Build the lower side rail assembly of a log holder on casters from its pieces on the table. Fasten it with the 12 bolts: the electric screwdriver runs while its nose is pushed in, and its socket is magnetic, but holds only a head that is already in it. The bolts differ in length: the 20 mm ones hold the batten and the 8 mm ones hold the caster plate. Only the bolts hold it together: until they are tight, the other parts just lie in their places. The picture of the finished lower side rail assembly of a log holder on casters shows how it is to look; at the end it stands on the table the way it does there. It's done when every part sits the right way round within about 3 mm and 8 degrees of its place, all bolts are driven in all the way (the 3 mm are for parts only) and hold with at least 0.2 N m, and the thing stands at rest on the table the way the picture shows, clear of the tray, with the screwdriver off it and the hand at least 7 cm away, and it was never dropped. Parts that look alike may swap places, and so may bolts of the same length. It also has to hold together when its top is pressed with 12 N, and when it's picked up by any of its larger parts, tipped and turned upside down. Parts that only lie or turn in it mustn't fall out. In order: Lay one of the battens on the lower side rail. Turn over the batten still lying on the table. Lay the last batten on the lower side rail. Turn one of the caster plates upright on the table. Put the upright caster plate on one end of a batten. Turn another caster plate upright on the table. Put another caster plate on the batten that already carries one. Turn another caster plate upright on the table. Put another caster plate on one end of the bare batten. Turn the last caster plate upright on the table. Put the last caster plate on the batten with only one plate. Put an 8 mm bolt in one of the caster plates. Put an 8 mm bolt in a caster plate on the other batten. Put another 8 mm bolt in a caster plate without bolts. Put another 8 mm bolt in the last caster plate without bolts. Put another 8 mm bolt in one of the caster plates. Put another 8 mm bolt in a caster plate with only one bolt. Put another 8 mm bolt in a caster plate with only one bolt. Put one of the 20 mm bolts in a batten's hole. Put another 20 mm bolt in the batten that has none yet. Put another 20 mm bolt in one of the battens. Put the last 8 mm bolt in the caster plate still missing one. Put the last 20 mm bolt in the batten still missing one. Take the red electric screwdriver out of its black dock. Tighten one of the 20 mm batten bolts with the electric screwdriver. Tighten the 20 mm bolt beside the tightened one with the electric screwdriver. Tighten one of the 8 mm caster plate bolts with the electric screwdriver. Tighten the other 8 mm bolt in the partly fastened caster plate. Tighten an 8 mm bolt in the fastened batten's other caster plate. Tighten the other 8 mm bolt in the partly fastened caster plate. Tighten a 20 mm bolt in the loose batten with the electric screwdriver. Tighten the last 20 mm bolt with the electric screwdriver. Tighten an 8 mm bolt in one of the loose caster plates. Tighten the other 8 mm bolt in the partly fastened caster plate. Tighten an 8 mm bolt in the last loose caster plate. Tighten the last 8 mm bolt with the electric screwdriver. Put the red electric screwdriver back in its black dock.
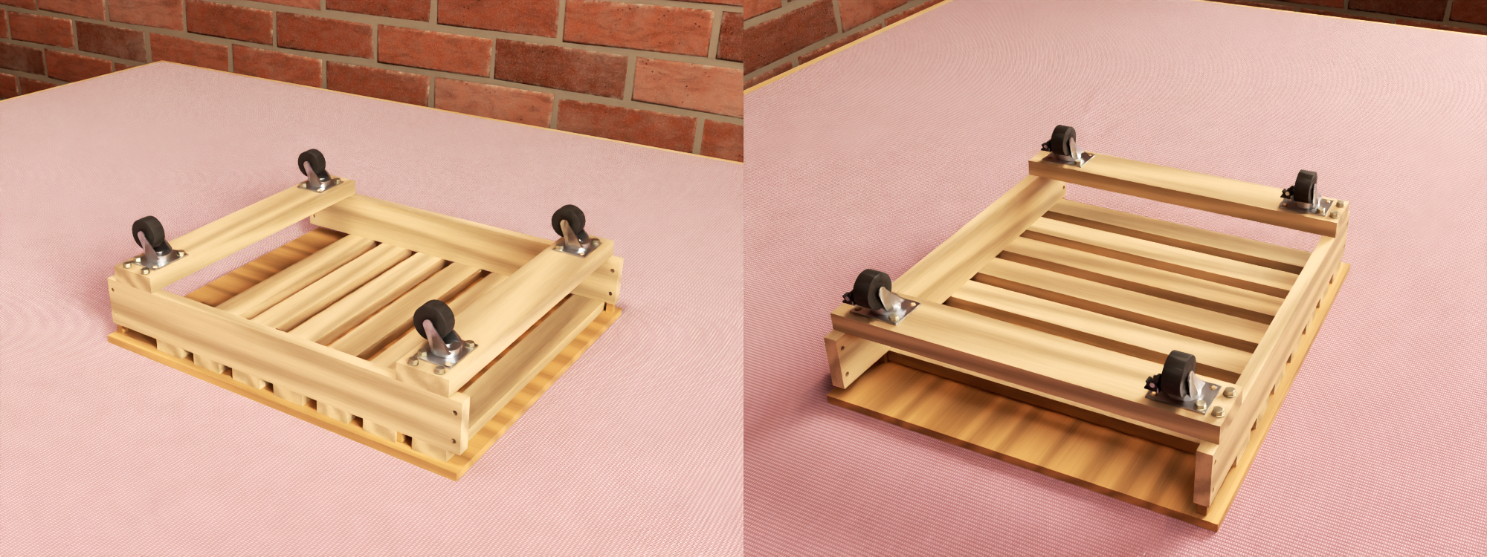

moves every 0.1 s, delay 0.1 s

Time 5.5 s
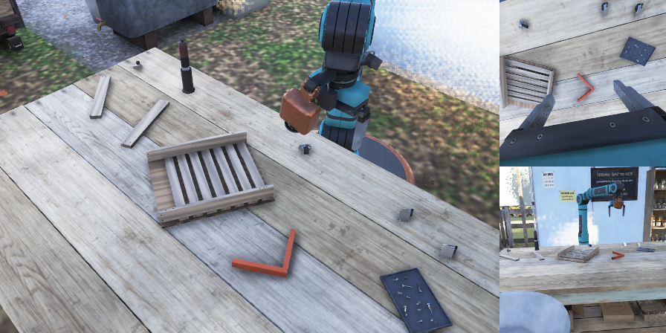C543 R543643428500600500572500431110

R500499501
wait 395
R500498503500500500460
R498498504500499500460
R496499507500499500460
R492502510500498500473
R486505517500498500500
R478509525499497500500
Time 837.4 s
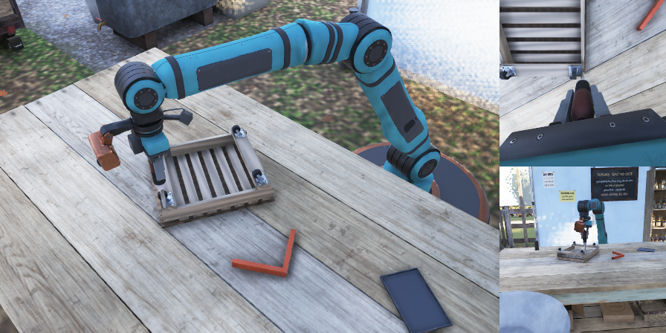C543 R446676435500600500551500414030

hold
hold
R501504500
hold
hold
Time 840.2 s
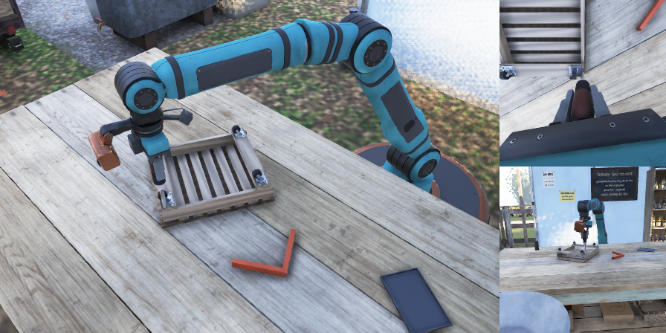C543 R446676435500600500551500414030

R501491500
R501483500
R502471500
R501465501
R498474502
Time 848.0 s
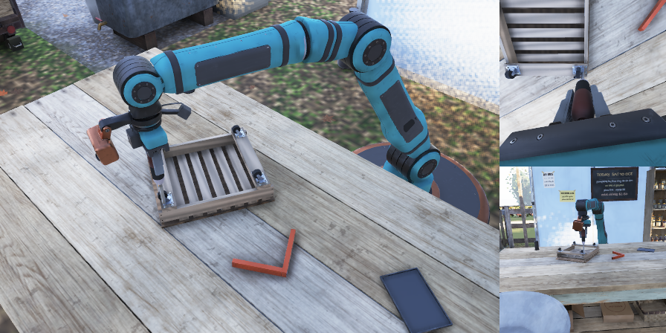C543 R445674437500600499551500414030

hold
R501502500500500500500
hold
hold
R501502500
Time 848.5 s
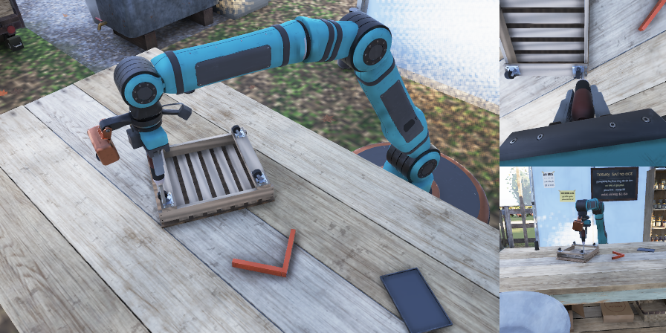C543 R445675437500600499551500414030

hold
hold
hold
R501502500
hold
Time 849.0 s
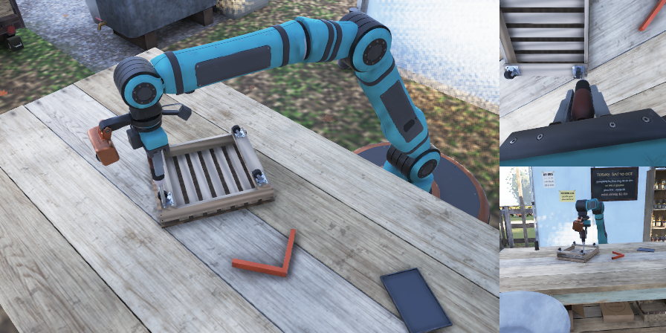C543 R445675437500600499551500414030

hold
R501502500
hold
hold
R501502500
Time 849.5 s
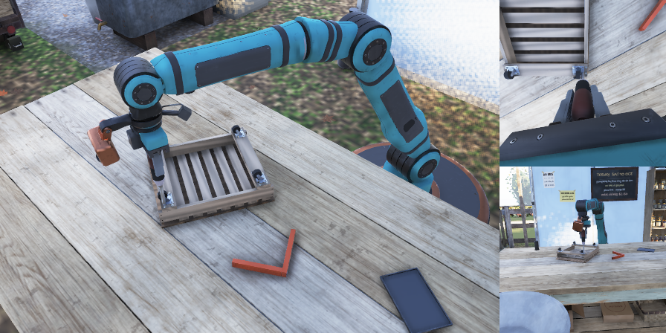C543 R445675437500600499551500414030

hold
hold
R502502500
hold
R501502500
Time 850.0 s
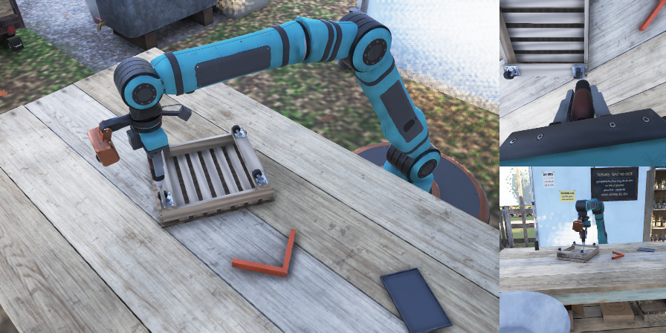C543 R445675437500600499551500414030

R501502500
R501503500
hold
hold
hold
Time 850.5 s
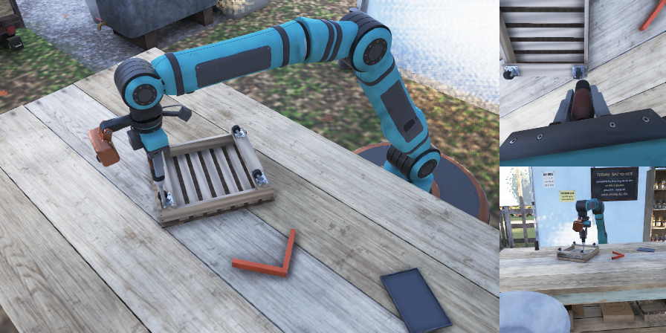C543 R445676437500600499551500414030

hold
R501503500
hold
hold
hold
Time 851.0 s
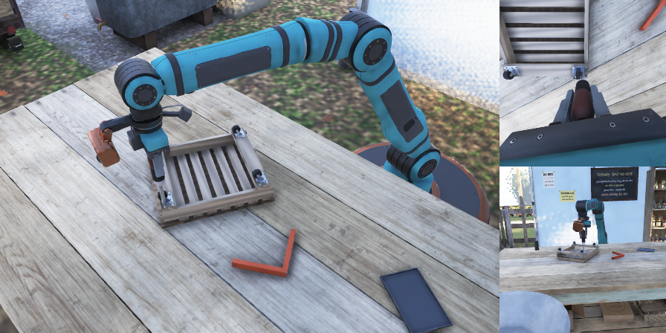C543 R445676437500600499551500414030

hold
hold
hold
hold
hold
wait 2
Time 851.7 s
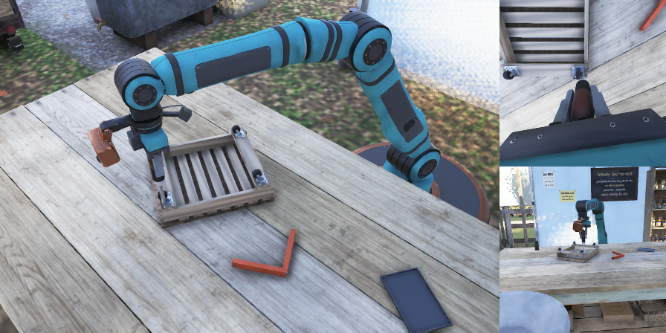C543 R445676437500600499551500414030

hold
hold
hold
hold
hold
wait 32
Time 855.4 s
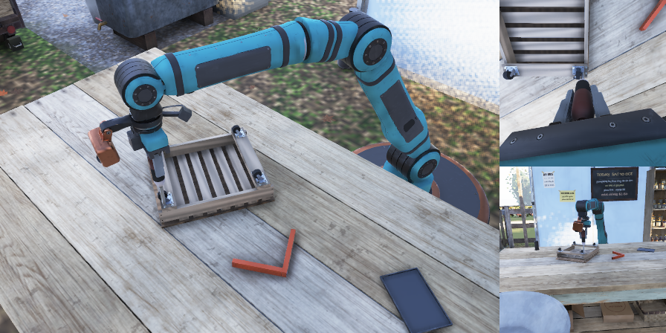C543 R445676437500600499551500414030

hold
R501501500
R502498500
R502494500
R502489500
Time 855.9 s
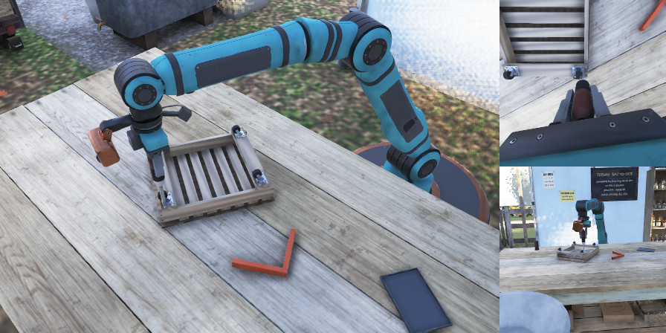C543 R445675437500600499551500414030

R502481501
R502467503
R503464510
R502476520
R502492525
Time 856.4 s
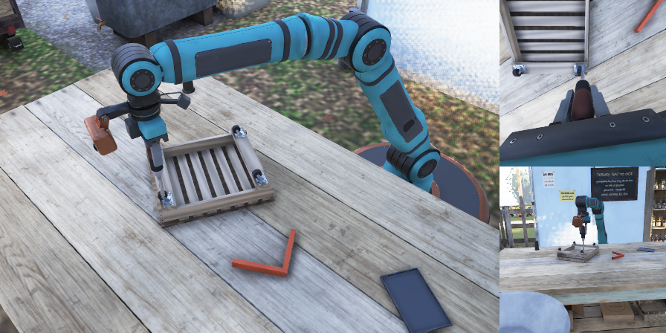C543 R446665439500600499551500414030

R502505520
R502510510
R502511502
R502509500
R502505499
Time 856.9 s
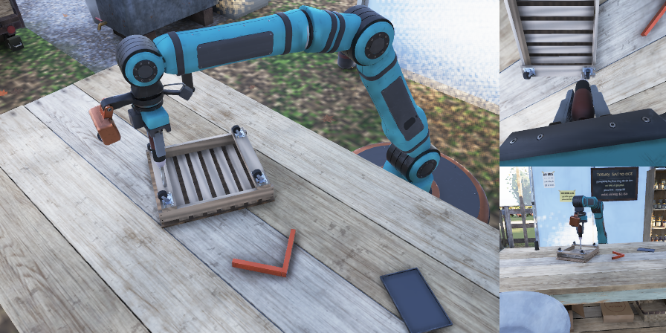C543 R446669445500600499551500414030

R502503499
R501502499
R501501500
hold
hold
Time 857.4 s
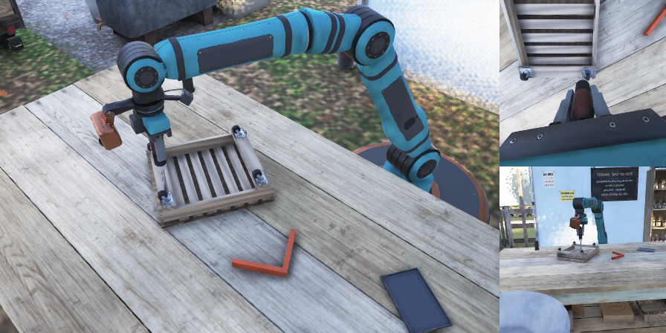C543 R446671445500600499551500414030

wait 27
R502498500
R503499500
R505500499
R506501499
R506501499
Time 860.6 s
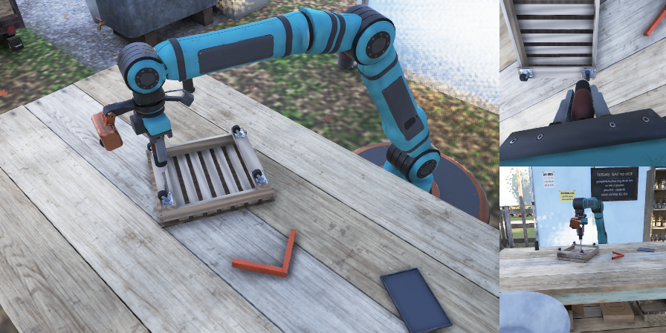C543 R447671445500600499551500414030

R504501500
R503501500
hold
R502500500
hold
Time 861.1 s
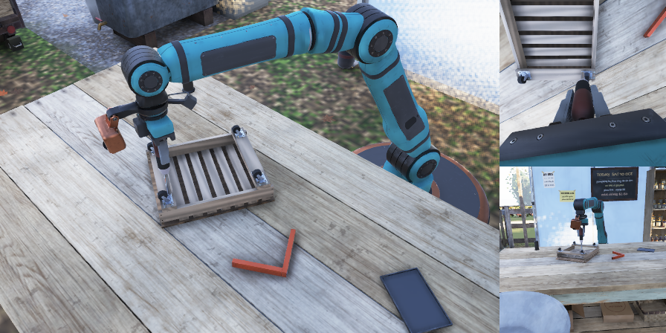C543 R448673445500600499551500414030

hold
R502499500
hold
R502499499
hold
